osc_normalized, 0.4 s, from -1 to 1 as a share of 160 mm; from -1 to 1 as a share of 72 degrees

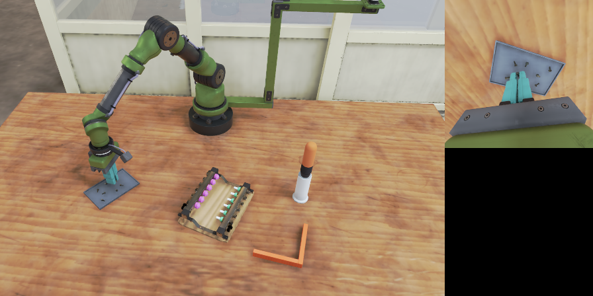R 345 -286 34, 0 0 -100, 97 -22 0, 6. Camera 1109 109 884, -74 -4 -68, -6 100 0

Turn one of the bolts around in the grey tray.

[0.008, -0.014, -0.100, -0.004, 0.002, -0.083, 1.00]
